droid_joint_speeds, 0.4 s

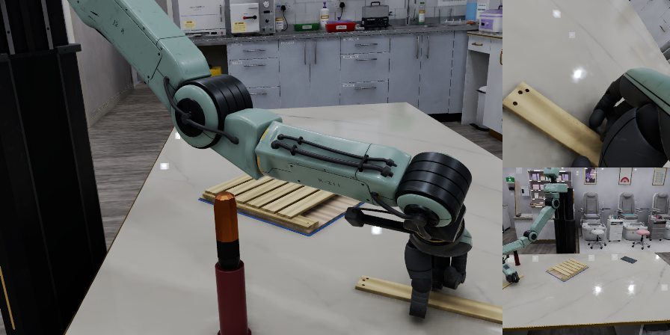R joints 8 42 44 37 -91 -99, 694 31 -2, 0 0 -100, 1 100 0, 25, tips 22 25 128, 22 87 130, 8 53 89, -13 48 79. Torso joints 608. Base. Camera 798 -665 445, -47 82 -32, 87 48 -5

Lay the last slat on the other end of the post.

[0.00, -0.01, 0.03, 0.00, -0.01, 0.01, 0.87, 0.003, 0.012, -0.003, 0.003, -0.009, -0.004, 0.000, -0.002, -0.013, 0.000, 0.000, -0.010, 0.000, 0.000, 0.000, 0.000]
